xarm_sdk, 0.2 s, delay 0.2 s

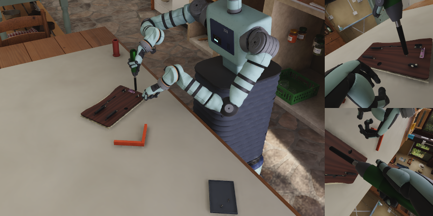R 566 -146 206, 76 -44 -48, 41 90 -18, 0, tips 57 79 66, 17 28 69, 4 21 56. L 498 -28 58, -4 -33 -94, -99 12 0, 4, tips 15 -27 90, 15 -52 92, 5 -36 62. Base. Camera 1100 1189 1003, -39 -70 -59, -88 48 0
right.set_servo_cartesian([565.8, -145.8, 205.8, -159.2, 59.0, 173.6])
right.set_gripper_position(0)
right.move_thumb(56.8, 79.3, 66.1)
right.move_index(17.3, 28.3, 69.3)
right.move_middle(4.3, 21.1, 56.1)
left.set_servo_cartesian([498.0, -27.6, 57.9, 179.8, -19.5, -96.5])
left.set_gripper_position(46)
left.move_thumb(14.8, -27.0, 90.2)
left.move_index(14.8, -52.0, 91.7)
left.move_middle(5.4, -36.1, 61.9)
base.move(0.0, 0.0, 0.0)

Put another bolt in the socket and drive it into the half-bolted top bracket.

right.set_servo_cartesian([564.9, -147.8, 189.4, -159.2, 58.8, 173.6])
right.move_thumb(54.1, 79.5, 68.0)
right.move_index(17.3, 26.9, 63.3)
right.move_middle(4.5, 24.9, 50.4)
left.set_servo_cartesian([496.8, -29.6, 40.5, 179.8, -19.5, -96.6])
left.move_thumb(15.0, -27.1, 90.8)
left.move_index(15.2, -51.9, 91.2)
left.move_middle(5.4, -36.2, 62.0)
base.move(0.0, -0.1, 0.0)
